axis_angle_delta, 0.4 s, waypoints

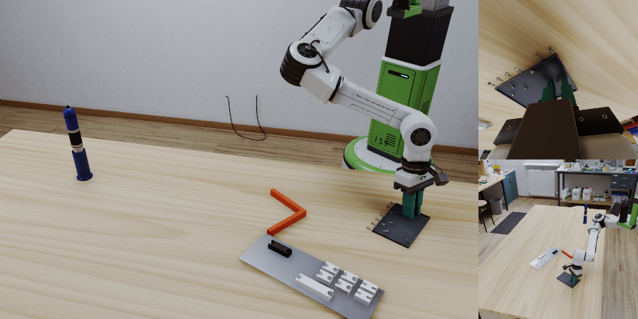R 606 427 20, 3 17 -98, -98 19 0, 15. Base. Camera 1517 776 721, -56 -64 -53, -75 66 0

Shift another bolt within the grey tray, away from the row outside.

position: 0.0 0.0 -0.2; gripper: 0.6
base: 0.0 0.0 0.0
